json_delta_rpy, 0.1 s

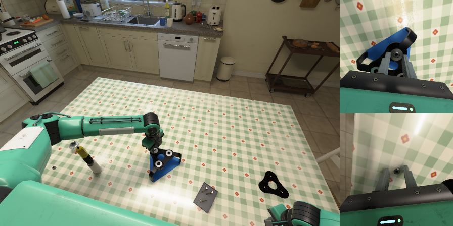R 315 -376 29, 0 1 -100, 87 49 0, 32. L 502 195 111, 0 0 -100, 93 -36 0, 28. Head 14 46. Camera 132 18 800, 67 17 -72, 24 -97 0

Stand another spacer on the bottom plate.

{"right": {"position": {"x": 1.4, "y": -1.4, "z": -2.7}}}
